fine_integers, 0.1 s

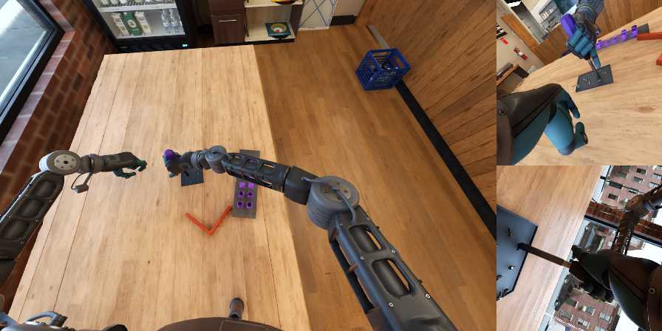R 487 344 129, 59 76 -29, -79 62 1, 0, tips 65 95 79, 21 29 72, 5 27 64, -12 30 65. L 421 479 72, 0 0 -100, -71 71 0, 3, tips 18 -34 107, 18 -60 108, 6 -43 74, -10 -40 66. Base. Head 7 66. Camera 219 7 707, 41 5 -91, 12 -99 0
48692,34402,12949,-8334,17203,6282,0,6525,9547,7897,2094,2947,7220,477,2680,6419,-1150,3034,6481,42136,47921,7188,-11971,29008,-7,251,1801,-3414,10652,1839,-6016,10782,607,-4314,7384,-978,-4025,6573,0,0,0,1224,11442

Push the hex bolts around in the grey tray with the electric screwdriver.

48766,34309,12981,-8350,17238,6271,0,6442,9567,7944,2124,3003,6718,490,3008,6045,-1147,3327,6036,42154,47931,7199,-11970,29007,-5,274,1796,-3420,10652,1835,-5947,10803,604,-4326,7407,-980,-4024,6582,4,-7,1,1218,11443
